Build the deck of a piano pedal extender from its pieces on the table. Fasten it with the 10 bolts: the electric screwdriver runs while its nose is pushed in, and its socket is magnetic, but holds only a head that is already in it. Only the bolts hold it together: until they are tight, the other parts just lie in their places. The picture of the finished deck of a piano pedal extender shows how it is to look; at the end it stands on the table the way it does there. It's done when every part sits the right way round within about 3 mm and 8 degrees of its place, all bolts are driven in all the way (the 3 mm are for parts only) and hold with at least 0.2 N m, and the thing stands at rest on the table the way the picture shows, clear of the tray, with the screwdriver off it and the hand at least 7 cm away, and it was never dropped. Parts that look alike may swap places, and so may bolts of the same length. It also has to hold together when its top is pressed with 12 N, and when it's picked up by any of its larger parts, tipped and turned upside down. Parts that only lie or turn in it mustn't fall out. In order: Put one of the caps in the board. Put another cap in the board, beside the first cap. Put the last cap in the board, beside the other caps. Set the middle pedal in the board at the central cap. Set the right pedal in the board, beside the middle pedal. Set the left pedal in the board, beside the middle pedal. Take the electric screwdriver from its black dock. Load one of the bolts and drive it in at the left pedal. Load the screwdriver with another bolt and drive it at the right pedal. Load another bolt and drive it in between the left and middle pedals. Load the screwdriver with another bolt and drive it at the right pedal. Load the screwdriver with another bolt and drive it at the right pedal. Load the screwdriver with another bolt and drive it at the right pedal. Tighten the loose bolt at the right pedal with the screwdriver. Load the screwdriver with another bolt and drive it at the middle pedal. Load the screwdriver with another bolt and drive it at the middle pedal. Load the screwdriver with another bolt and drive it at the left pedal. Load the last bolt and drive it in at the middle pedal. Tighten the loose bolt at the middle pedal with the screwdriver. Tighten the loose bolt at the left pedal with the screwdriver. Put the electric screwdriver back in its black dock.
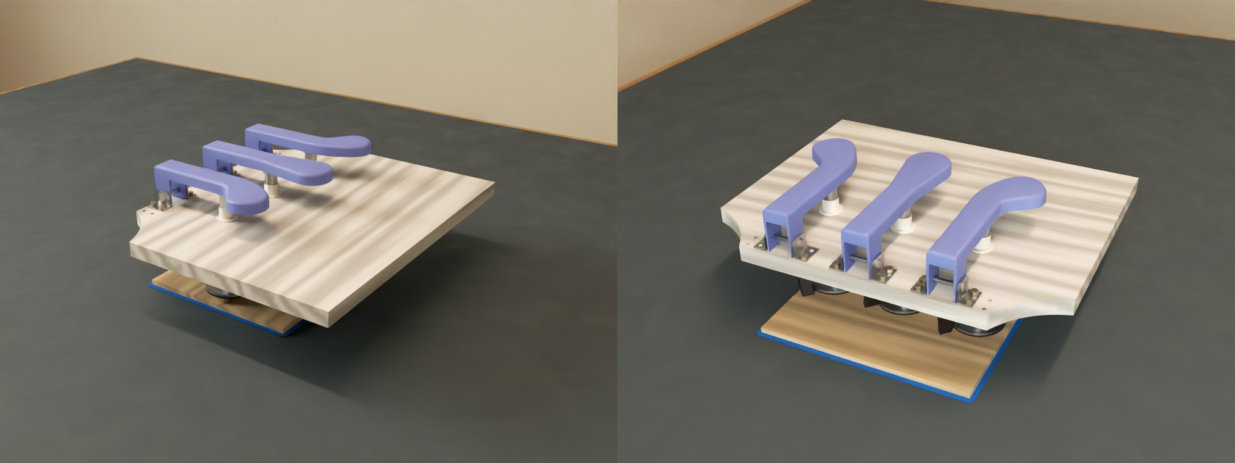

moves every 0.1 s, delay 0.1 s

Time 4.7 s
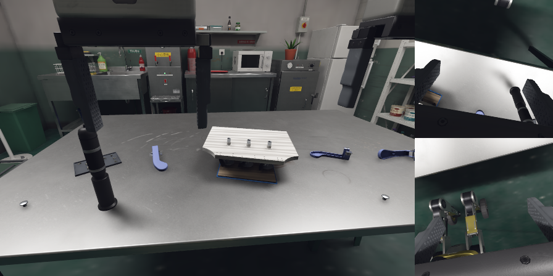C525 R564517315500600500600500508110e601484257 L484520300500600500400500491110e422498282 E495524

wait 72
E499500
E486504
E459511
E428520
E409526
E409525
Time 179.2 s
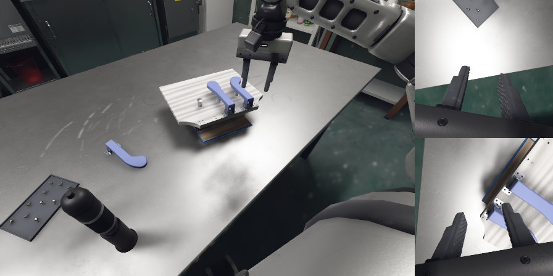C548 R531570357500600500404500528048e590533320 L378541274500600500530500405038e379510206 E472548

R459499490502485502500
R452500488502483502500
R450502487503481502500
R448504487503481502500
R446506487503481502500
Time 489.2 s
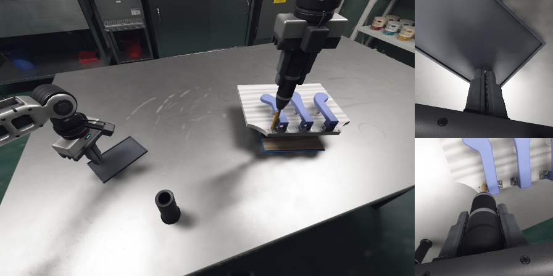C548 R547558344501600500600499504037e599514295 L420615328499600500472500404001e385551266 E496548

hold
hold
hold
hold
hold
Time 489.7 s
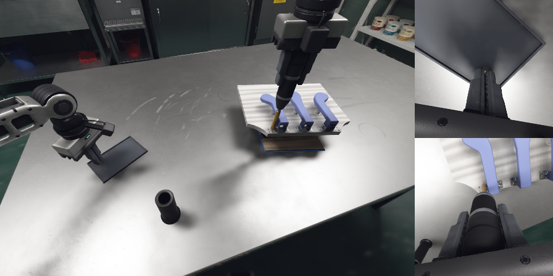C548 R547558344501600500600499504037e599514295 L420615328499600500472500404001e385551266 E496548

hold
hold
hold
hold
hold
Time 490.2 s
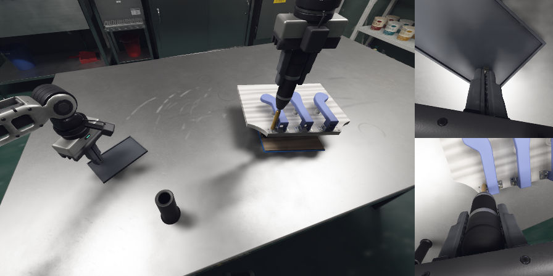C548 R547558344501600500600499504037e599514295 L420615328499600500472500404001e385551266 E496548

hold
hold
hold
hold
hold
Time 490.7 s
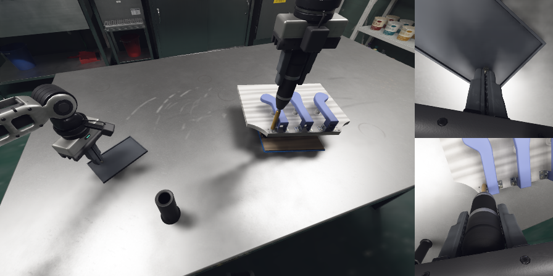C548 R547558344501600500600499504037e599514295 L420615328499600500472500404001e385551266 E496548

hold
hold
hold
hold
hold
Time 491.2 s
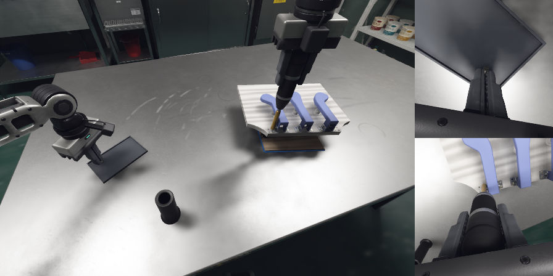C548 R547558344501600500600499504037e599514295 L420615328499600500472500404001e385551266 E496548

hold
hold
hold
hold
hold
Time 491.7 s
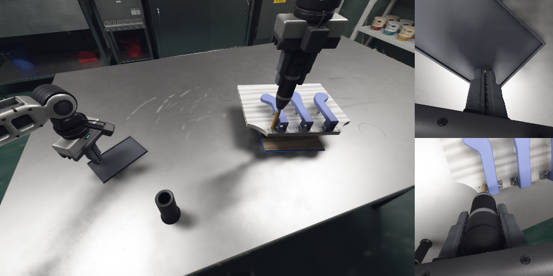C548 R547558344501600500600499504037e599514295 L420615328499600500472500404001e385551266 E496548

hold
hold
hold
hold
hold
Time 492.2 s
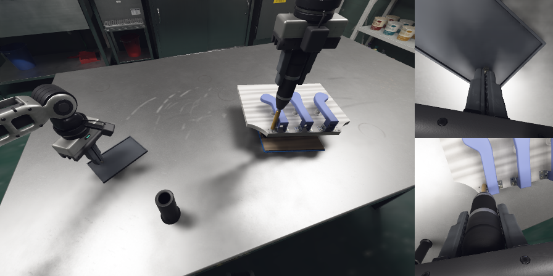C548 R547558344501600500600499504037e599514295 L420615328499600500472500404001e385551266 E496548

hold
hold
hold
hold
hold
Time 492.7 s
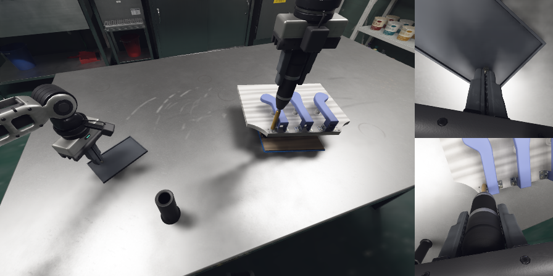C548 R547558344501600500600499504037e599514295 L420615328499600500472500404001e385551266 E496548

hold
L500500501
R497501498502500498500 L501494501
R494498495504500495500 L504488502500499499500
R489499490508500491500 L514486502500498494500
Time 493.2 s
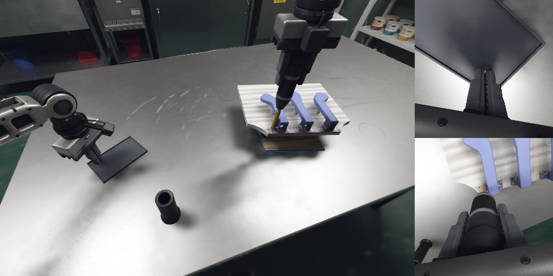C548 R546558343502600500600498504037e599514295 L420614328498600500472500404001e385551266 E496548

R486501486511500488500 L526488501500497488500
R484502484513500486500 L540488502501496481500
R484503484512500486500 L551487504501494476500
R486503487511500488500 L557487505500494474500e505508504
R489501490508500491500e484490505 L558486505499494473500
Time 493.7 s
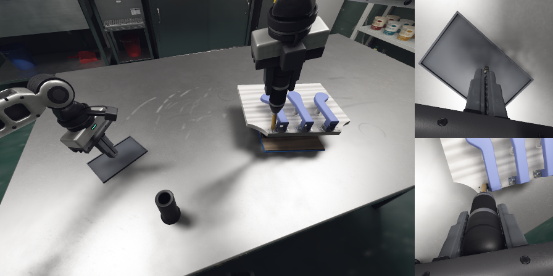C548 R539559336522595520597477502037e593509297 L436607330524597502480507402001e386552267 E496548

R494492494 L558485505499494472500
R498482498500500500500 L557485504498493471500
R503473503495500506500 L557484503497494471500
R506467507491500509500 L557483503497495472500
R504465508490500511500 L557482504497495472500
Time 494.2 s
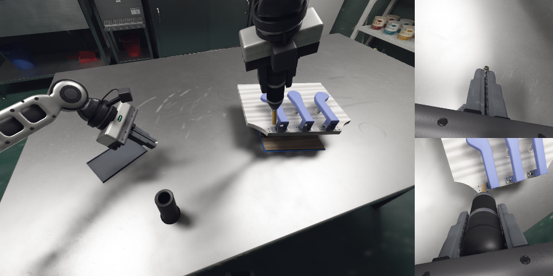C548 R536553334527593524596472501037e590505298 L467598332568573505496510401001e391560269 E496548

R496468507490500511500e499488496 L555482504496496472500
R481479505492500509500e487484501 L551481504496497473500
R466491503495500507500 L547481503496497475500
R454499500496500505500 L536485502497497481500
R448501499496500504500e461498514 L524490502498498487500
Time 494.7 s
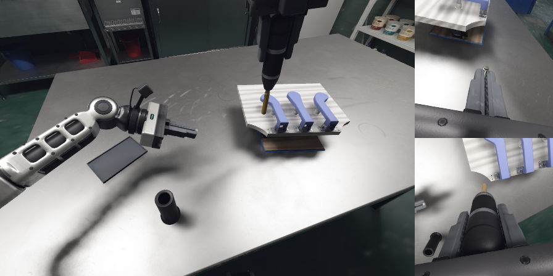C548 R530541337509599508599490504037e586500298 L495589334594532506506502400001e404574271 E496548

R446502499496500504500 L512495501499500493500
R449503500496500505500
R461502500497500504500
R474501500
R488500500500500501500e491498501 L500500499
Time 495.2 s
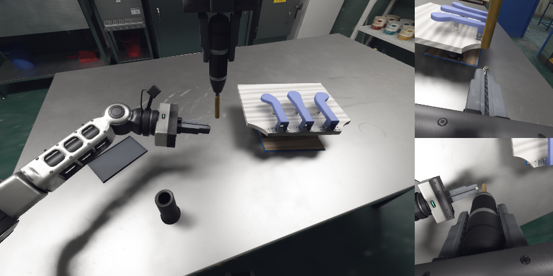C548 R504542337502600500600498504037e566501304 L502586335598521507507499400001e409578271 E496548

R496499500500500501500
hold
hold
hold
hold
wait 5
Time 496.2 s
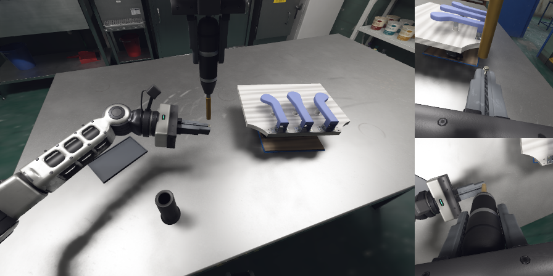C548 R501543337501600500600499504037e564501304 L502587335598521507507499400001e409578271 E496548

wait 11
R501500499
R502503495
R502505493
R501505495
R500504498
R500504500
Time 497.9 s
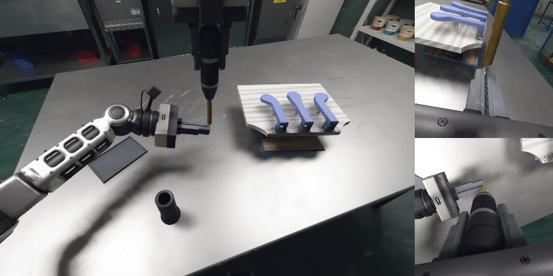C548 R502545335501600500600499504037e566502305 L502587335598521507507499400001e409578271 E496548

R501503500
R501505500
R500507500 L500499500
R500508500
R500507500
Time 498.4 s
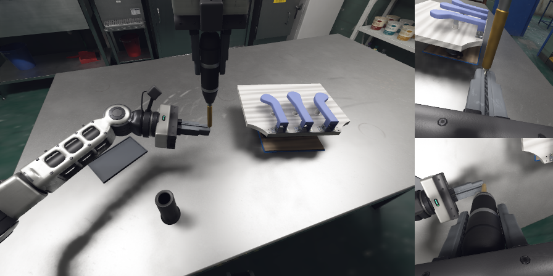C548 R502548335501600500600499504037e566503305 L502588334597522507507499400001e408578271 E496548

R500506500
hold
hold
R500502500
R500498500
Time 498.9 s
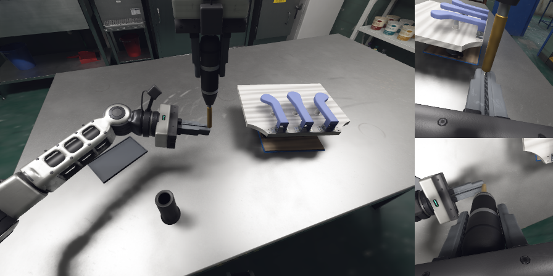C548 R502549335501600500600499504037e567504305 L502587335597522507507499400002e409578271 E496548

R500496500
hold
R500500500
hold
L500500500
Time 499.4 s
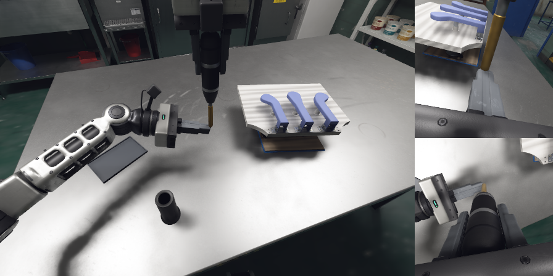C548 R502547335502600500600498504037e566503305 L502587335597521507507499400000e408578271 E496548

hold
hold
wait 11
L500500500500499500516
hold
hold
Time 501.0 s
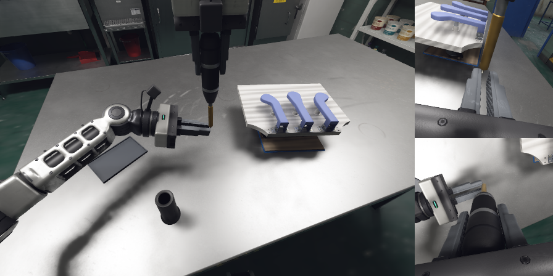C548 R502548335502600500600498504037e566503305 L502586335597521507508499400016e408578270 E496548

hold
hold
hold
R500496500 L498500499
R501489500 L491500499
R503483501 L481499499500501502500
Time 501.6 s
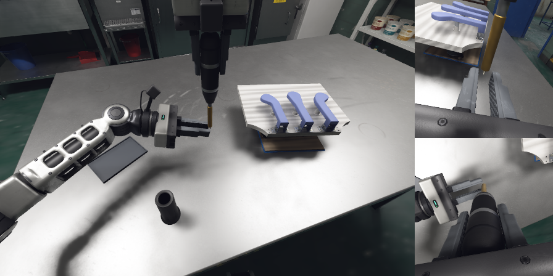C548 R502547335501600500600499504037e566503305 L501587334597521508508499400016e408578270 E496548

R509481501e505490495 L469496496500501508500
R518484502 L459491494499500515500
R529490504 L452487492499500520500
R538497505 L450487491498500522500
R545499507 L448486491498500522500
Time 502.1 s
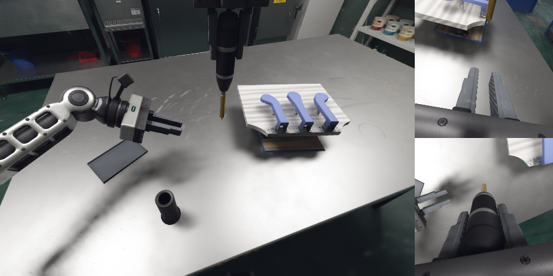C548 R511540337501600500600499504037e571500303 L481583332590543507508500400016e396568267 E496548

R549499507e536504488 L447486491498500523500
R551499506 L448486491498501523500e480465494
R551498506 L449486491498501523500
R551497507 L447484493498500523500
R550498508 L447484493498500523500
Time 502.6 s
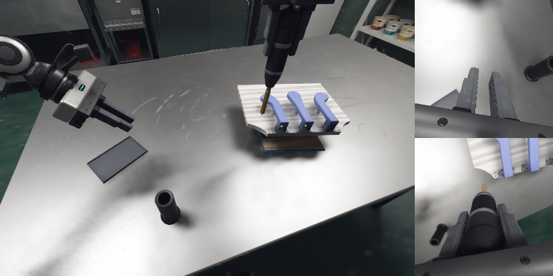C548 R538540340501600500600499504037e590503297 L453575327565576505508500400016e383550263 E496548

R549499507 L447484492498501523500
R546500507e521505485 L447484492498501524500
R538504505 L447483491498500524500
R527511504 L447483491498500523500
R514522501 L449484492498501522500
